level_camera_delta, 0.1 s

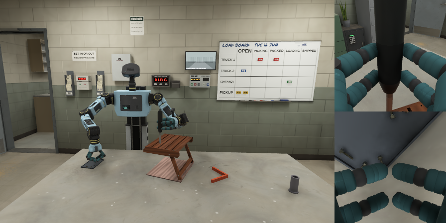R -491 589 1292, 1 100 0, 86 -1 51, 3, tips 19 -10 109, 19 9 109, -19 10 109, -19 -10 109. L -38 295 1163, -67 1 -74, -74 0 67, 21, tips 19 19 130, 19 -18 130, -19 -18 130, -19 19 130. Base. Camera 625, 0 18 98, 100 0 0

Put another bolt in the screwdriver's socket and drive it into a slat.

R501502492500477500501t500500500i500500500m500500500r500500500 L500499500500500500485t500478491i499536478m499536478r499465480 B500500500
